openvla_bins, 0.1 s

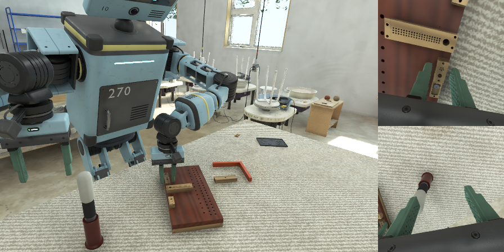R -300 97 486, -3 93 37, -93 10 -35, 72. L -78 190 839, -3 93 37, -98 4 -20, 29. Base. Camera 1303, 4 -93 -37

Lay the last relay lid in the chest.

128 128 128 128 128 128 167 129 121 126 128 130 129 146 128 128 128
